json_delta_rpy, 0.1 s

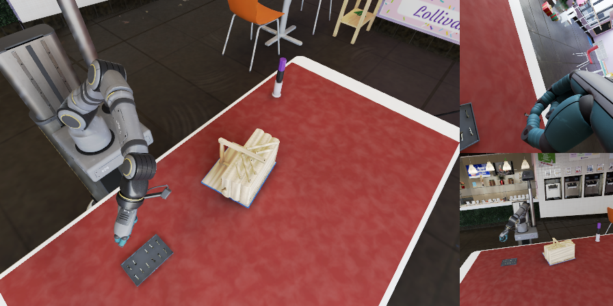R 539 -145 230, -20 -14 -97, 47 -88 3, 0, tips 15 34 90, 16 44 92, 5 37 59. Base. Camera 920 -167 946, -40 46 -79, 74 67 1

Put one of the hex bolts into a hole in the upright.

{"arm": {"grip": 0.01}, "base": {"forward": 1.1, "left": 7.6, "turn_left": 0.0}}
